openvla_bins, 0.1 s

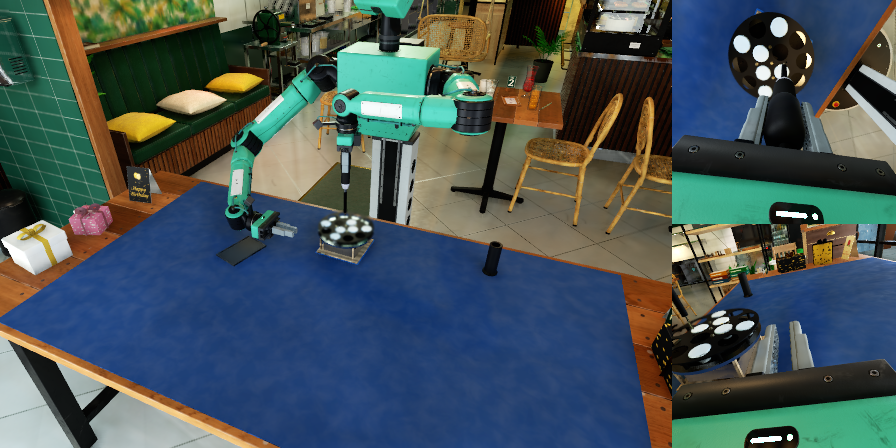R -143 25 1402, 92 23 -31, -39 50 -77, 14. L 33 -189 1405, 0 84 55, 16 -54 83, 35. Base. Camera 915, 0 -84 -55

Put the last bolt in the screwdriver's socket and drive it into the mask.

128 128 128 128 128 128 32 128 129 129 128 128 128 0 128 128 128
